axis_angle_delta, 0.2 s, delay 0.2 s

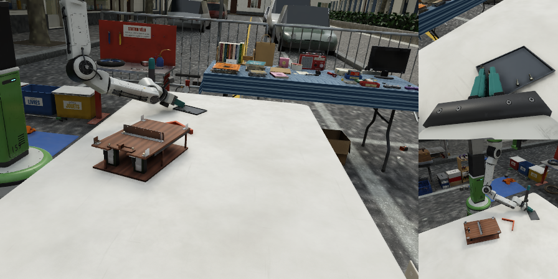R 715 292 782, 59 66 -47, 74 -67 0, 11. Base. Camera 1058 -1394 1266, -10 93 -36, 99 13 7

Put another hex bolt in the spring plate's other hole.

position: 0.5 0.6 0.0
base: 0.0 0.0 0.0
